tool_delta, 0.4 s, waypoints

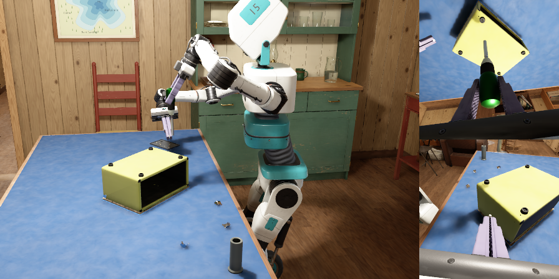R -184 647 1915, 22 56 -80, -97 8 -21, 2. L -163 419 1710, -49 87 -7, 17 2 -99, 37. Base. Camera 829, 0 33 95, 100 -1 0

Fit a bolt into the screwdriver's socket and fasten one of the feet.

R570505566501527494502 L509468506510496518463 B500500500
